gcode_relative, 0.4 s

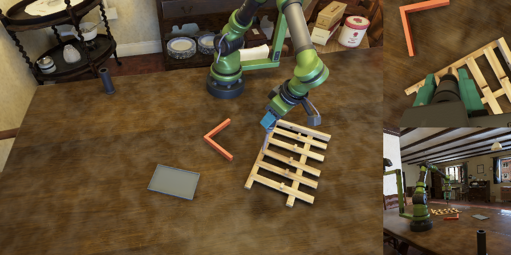R 374 44 927, -25 -18 -95, -57 82 0, 34. Camera 884 -242 1508, -66 6 -74, 14 99 -4

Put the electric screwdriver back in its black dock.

G91 G1 X-0.9 Y1.7 Z0.0 A0.4 B-0.3 C-16.6 S0.0
